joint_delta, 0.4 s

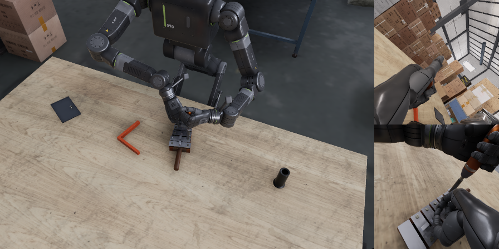R joints 76 9 -101 97 -132 45 -118, 373 160 54, -18 18 -97, 69 72 0, 0, tips 18 40 105, 20 50 107, 7 45 64, -10 42 57, -22 41 52. L joints 7 30 -2 101 124 -49 8, 451 161 225, -8 -98 17, -99 6 -10, 0, tips 69 -94 79, 22 -33 69, 5 -29 61, -12 -28 58, -29 -50 72. Torso joints 283. Base. Camera 1167 517 1083, -58 -25 -77, -40 91 1

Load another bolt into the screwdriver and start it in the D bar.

Rt500502499i500497499m500500500r500500500l500500500 L494501501507498502501500t496498500i501498495m500497498r500497496l500500499 B500500500
